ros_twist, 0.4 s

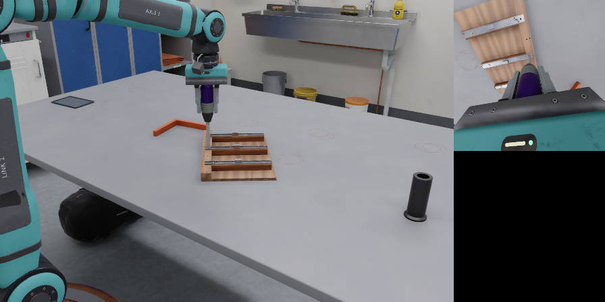R 611 133 149, 0 0 -100, -85 52 0, 35. Base. Camera 40 -858 526, 49 77 -41, 84 -54 -1

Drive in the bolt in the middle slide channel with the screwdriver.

twist: {linear: {x: -0.001, y: 0.000, z: -0.003}, angular: {x: 0.00, y: 0.00, z: 0.00}}
gripper: {position: 0.000}
cmd_vel: {linear: {x: 0.000, y: 0.000}, angular: {z: 0.000}}
